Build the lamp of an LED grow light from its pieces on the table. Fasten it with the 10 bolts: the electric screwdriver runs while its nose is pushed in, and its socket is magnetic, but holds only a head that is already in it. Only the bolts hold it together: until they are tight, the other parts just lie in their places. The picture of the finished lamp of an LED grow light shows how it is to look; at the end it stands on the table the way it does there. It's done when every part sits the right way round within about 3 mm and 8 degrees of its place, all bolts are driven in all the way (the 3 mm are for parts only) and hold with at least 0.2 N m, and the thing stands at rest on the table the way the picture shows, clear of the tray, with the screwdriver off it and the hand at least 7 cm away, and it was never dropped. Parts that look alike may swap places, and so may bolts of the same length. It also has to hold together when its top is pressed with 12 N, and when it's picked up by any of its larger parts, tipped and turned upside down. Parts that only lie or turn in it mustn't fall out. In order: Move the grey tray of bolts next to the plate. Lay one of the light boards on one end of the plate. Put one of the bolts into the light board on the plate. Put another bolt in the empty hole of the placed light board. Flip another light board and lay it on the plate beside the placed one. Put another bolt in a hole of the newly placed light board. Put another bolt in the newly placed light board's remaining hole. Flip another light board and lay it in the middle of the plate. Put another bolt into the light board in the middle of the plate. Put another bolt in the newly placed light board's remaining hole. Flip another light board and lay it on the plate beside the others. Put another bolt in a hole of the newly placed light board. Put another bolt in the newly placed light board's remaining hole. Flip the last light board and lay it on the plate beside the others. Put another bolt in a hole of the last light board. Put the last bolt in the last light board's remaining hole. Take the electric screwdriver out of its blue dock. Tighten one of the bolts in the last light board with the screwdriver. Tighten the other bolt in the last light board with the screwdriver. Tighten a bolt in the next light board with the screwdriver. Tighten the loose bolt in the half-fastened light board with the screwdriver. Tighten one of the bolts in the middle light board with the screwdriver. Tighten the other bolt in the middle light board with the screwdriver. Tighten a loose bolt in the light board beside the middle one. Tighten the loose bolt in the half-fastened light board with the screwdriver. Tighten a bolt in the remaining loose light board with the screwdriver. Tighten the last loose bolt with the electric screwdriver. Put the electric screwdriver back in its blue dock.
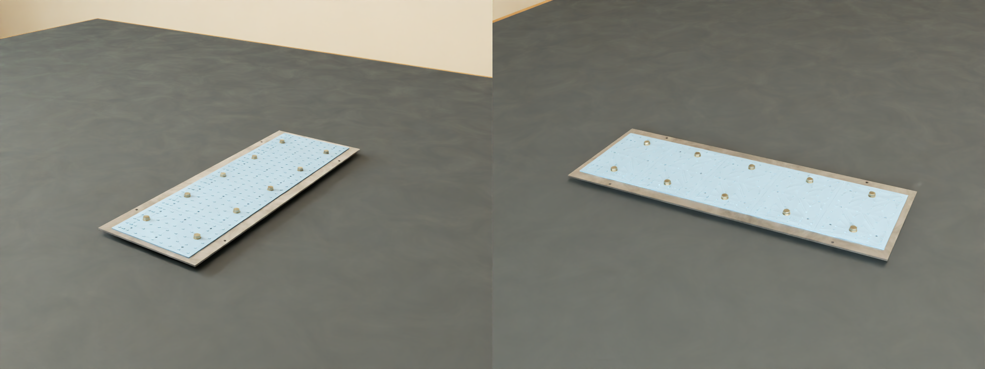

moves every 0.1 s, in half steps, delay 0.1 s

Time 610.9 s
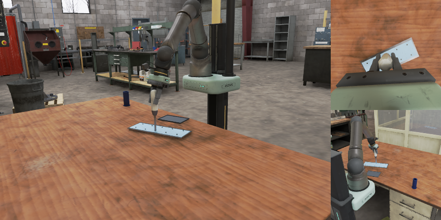C515 R484576560473594480439499579029e538467635

hold
hold
hold
hold
hold
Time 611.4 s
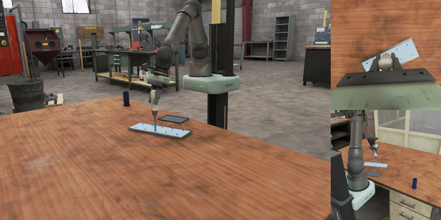C515 R484576560473594480439499579029e538467635

hold
hold
hold
hold
hold
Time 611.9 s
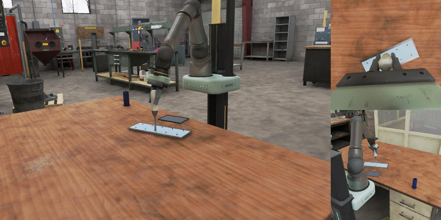C515 R484576560473594480438499579029e538467635

hold
hold
R502506501
R502500501501496498500
R500498500501492498500
R500498500501492498500
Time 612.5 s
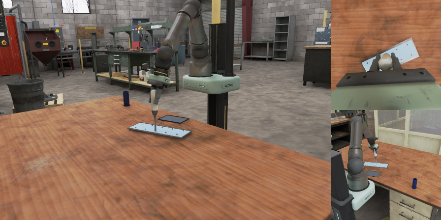C515 R484576560473594480437499578029e537466636

R500494500
R502488501500498500500
R502482501
R502482501
R500488500
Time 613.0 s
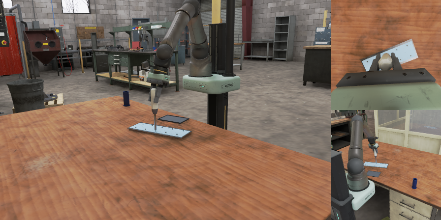C515 R485573560474594479435499576029e537464637

hold
hold
hold
R500498500
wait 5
R503498499
R509496495500502500500
R517496490500504500500
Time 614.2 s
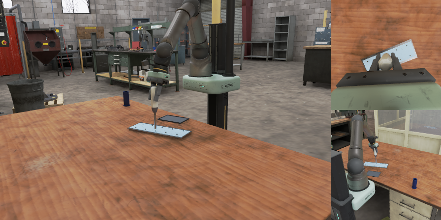C515 R485572560474594479435499576029e537464637

R530496480500506500500
R540496473500508500500
R541498474
R535500478500502500500
R523500486
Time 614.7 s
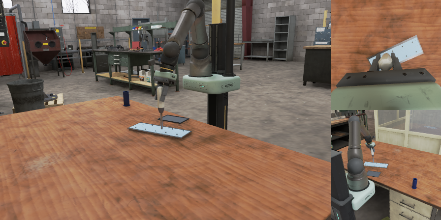C515 R494572554473594481439499579029e544466634

R515500491
R508500497
hold
hold
hold
